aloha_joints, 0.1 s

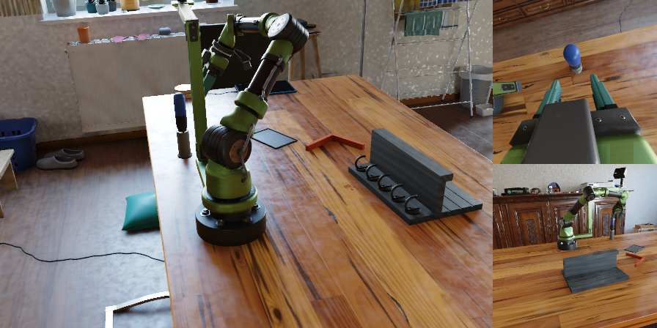R joints -29 47 75 87 -38 86 -104, 6 446 973, -53 3 -85, 4 100 1, 58. Camera -171 -1057 1447, 18 88 -44, 97 -22 -4
[-0.507, 0.815, 1.313, 1.510, -0.671, 1.497, -1.815, 0.62]

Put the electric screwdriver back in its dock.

done
